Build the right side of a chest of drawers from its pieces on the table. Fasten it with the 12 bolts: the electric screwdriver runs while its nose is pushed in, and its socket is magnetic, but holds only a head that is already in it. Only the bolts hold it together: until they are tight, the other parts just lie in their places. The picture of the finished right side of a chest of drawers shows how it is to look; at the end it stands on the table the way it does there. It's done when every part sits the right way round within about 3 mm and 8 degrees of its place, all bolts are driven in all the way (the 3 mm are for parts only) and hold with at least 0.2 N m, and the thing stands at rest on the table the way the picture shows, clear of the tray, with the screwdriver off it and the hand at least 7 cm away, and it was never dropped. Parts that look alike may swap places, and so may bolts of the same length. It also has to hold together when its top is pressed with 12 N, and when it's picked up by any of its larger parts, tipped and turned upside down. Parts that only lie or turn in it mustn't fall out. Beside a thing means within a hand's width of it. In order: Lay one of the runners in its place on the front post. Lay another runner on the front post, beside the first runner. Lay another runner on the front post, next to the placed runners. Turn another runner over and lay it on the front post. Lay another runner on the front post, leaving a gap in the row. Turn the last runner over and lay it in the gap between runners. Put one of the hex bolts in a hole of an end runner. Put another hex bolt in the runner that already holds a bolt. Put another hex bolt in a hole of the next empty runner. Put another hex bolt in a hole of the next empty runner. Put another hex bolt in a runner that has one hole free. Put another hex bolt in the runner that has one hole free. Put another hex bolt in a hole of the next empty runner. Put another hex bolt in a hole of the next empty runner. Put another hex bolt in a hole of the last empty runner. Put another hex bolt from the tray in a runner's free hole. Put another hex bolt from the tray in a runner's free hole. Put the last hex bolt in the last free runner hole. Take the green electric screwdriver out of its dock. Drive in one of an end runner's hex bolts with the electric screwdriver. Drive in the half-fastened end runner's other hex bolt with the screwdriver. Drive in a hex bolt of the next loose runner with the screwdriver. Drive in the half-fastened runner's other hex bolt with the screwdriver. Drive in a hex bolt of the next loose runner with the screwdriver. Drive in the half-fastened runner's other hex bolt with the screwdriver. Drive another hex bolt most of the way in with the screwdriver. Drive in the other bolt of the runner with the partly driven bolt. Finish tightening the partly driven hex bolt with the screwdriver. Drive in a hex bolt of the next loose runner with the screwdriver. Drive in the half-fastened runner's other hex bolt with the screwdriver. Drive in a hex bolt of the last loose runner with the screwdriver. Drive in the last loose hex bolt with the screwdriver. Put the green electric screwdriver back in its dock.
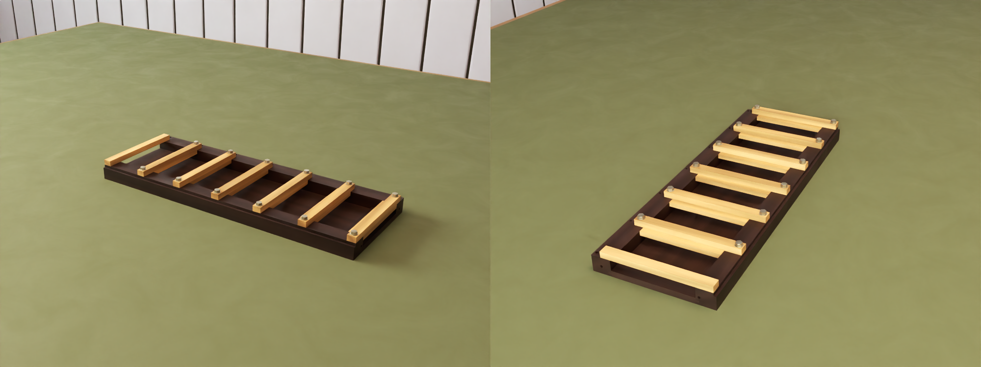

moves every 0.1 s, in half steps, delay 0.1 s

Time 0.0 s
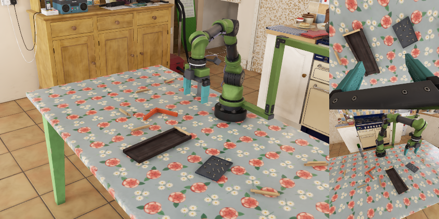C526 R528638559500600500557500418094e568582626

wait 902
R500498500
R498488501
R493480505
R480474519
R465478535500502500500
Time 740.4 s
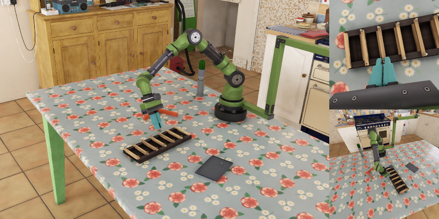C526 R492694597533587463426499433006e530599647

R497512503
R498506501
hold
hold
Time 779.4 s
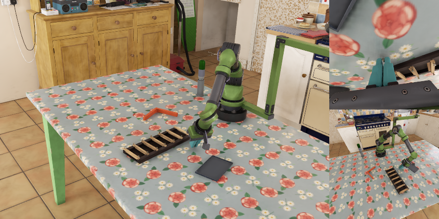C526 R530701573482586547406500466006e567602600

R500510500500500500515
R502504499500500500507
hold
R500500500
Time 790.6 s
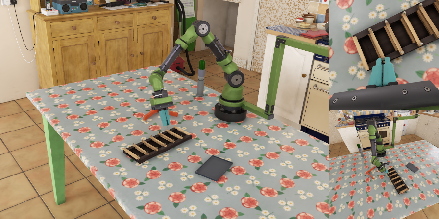C526 R502694606523587456411500455006e539590652

R499508503
hold
hold
hold
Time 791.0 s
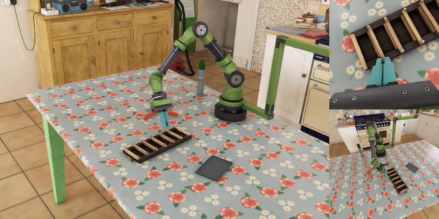C526 R501697607523586455411500454006e538591652

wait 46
R500502500
R500506500
R502508499
R502508499
hold
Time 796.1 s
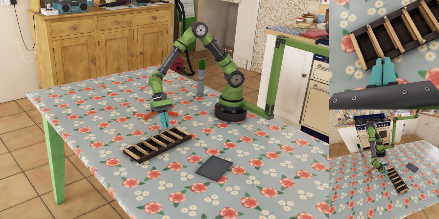C526 R501698607523586455411500454006e537591652

R500504500
R500506500
hold
hold
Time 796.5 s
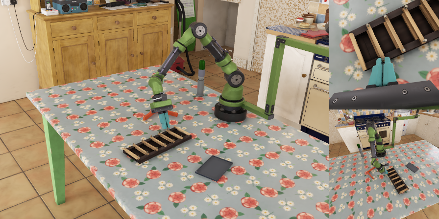C526 R502699606523586455411500454006e537592652

hold
hold
hold
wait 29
R503500501
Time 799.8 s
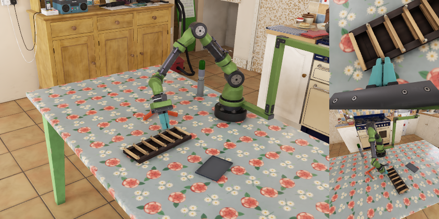C526 R502699606523586455411500454006e537592652

hold
hold
hold
R500502500
hold
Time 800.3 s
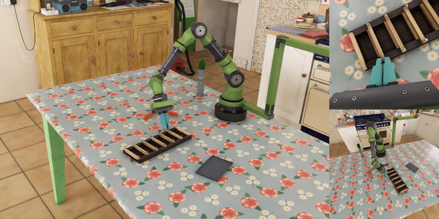C526 R502699607523586455411500454006e537592652

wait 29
R500500500500500500514
hold
R500500500500500500507
hold
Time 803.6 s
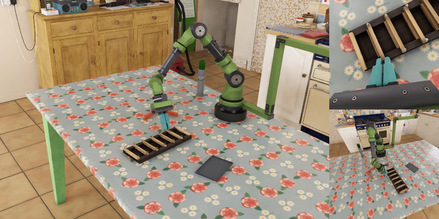C526 R502699607523586455411500454006e537592652

hold
hold
hold
hold
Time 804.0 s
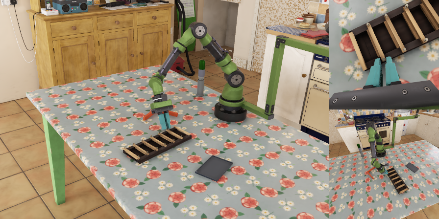C526 R502699607523586455411500454013e537592652

hold
hold
hold
hold
hold
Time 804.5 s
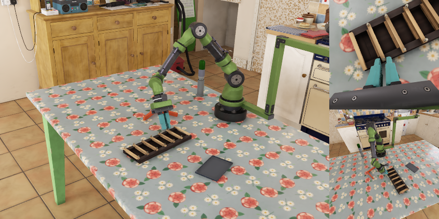C526 R502699607523586455411500454013e537592652

hold
hold
hold
hold
hold
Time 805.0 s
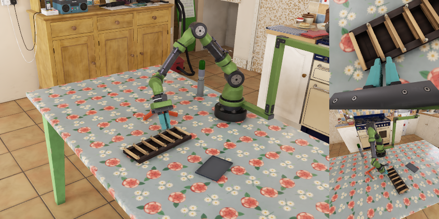C526 R502699607523586455411500454013e537592652

hold
hold
hold
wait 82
R500496500503502501500
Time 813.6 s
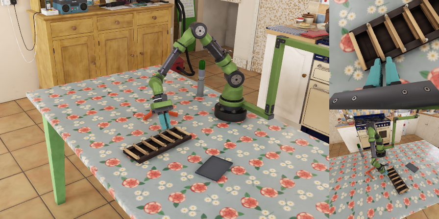C526 R502699607523586455411500454013e537592652

R500492500506506499500
R500488500513512499500
R500486500522518500500
R501486502531528502500
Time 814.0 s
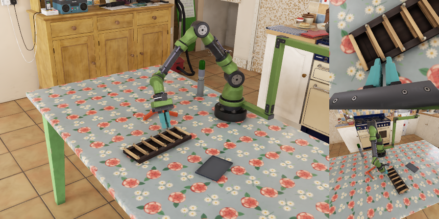C526 R502697607520589459408503460013e539590650

R502488504536536504504
R502490504539540505500
R501490502538540508500
R502492499533536510500
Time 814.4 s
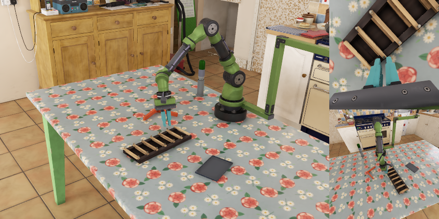C526 R502695607510598481401507487014e548586641

R502498499526530511500
R502502499518522507500
R502502499512514503500
R500504500508508503500
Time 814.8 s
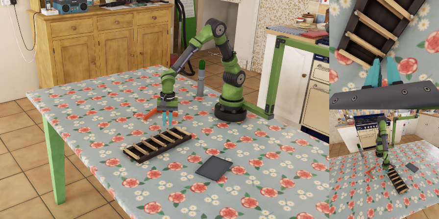C526 R502694607501600497400501508017e554585633

R500504500505506502500
R503504501
hold
R500500500
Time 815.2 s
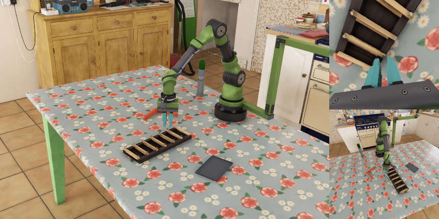C526 R503695607500600500401500511017e555585631

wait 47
R502504499
R502508499
R502514499
R503518501
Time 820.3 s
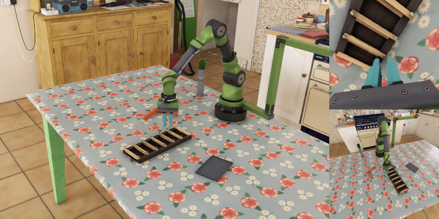C526 R503696607500600500401500511017e555585631

hold
R500504500
hold
R500500500500500500483
hold
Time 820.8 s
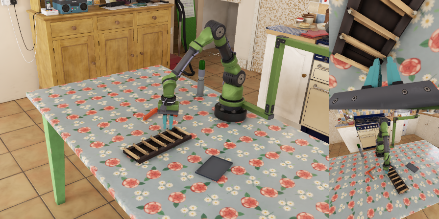C526 R503698607500600500401500511017e554586630

hold
hold
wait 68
R500500500500500500515
R500500500500500500503
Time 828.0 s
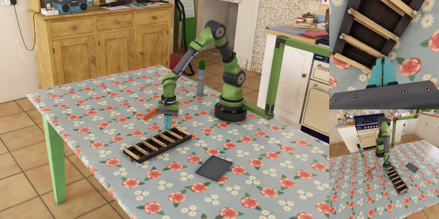C526 R503698607500600500401500511006e554586630

R500500500500500500507
hold
hold
hold
hold
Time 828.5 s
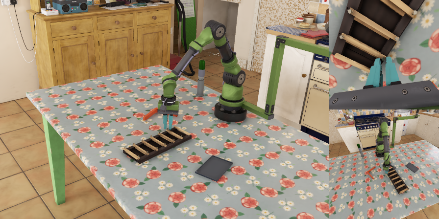C526 R503698607500600500401500511013e554586630

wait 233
R500498500
R499490503499498498500
R497480508501496497500
R495470524502488495500
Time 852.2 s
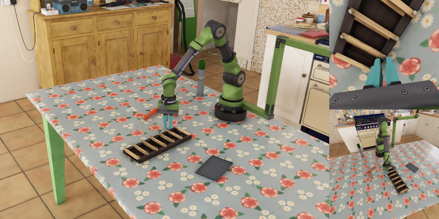C526 R503698607500600500401500511013e554586631

R495462544502480488500
R495460565504470483500
R498462581504462479540
R501466589502458475540
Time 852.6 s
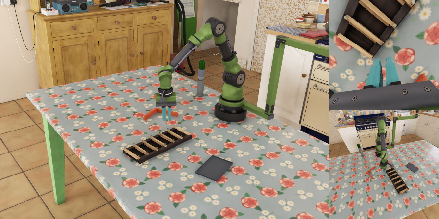C526 R502690616508600503400508496013e554584636

R504470592502458473540
R508474595500458474540
R510476596497458473540
R512478595496458471539
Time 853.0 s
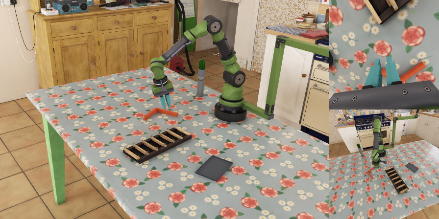C526 R503683636524597508409526466023e551583643

R515478591494458470500
R521478589492458471500
R525480589489458470500
R527484589488460468500
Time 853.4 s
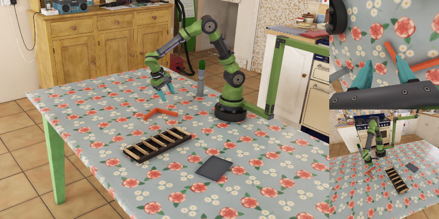C526 R506678656541590514431540440053e548584649

R529486588487460469500e483508531
R534486585484462468500
R539486586484464468500
R542486584481464467500
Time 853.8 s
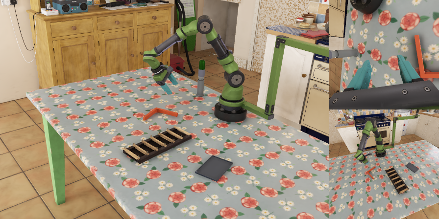C526 R512675675556581519462546419062e544586655

R544486583481466465500
R550488581479468466500
R554490577476470465500
R558492575476470465500
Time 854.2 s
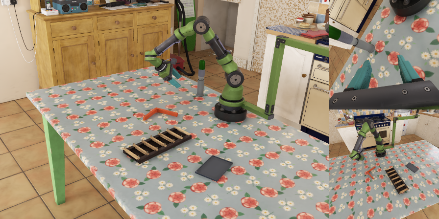C526 R522672693569568524495538408062e542587661

R559494573474472465500
R563498571474474465500
R566500568474478465500
R558502556479484472500
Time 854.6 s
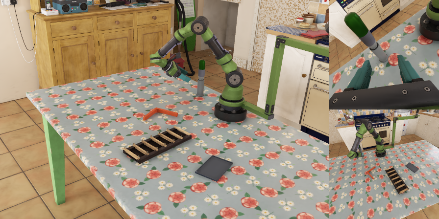C526 R534671709580553528522518404062e540589666

R548504541485488480500
R535506526490492487500
R523506514495496493500
R514504507
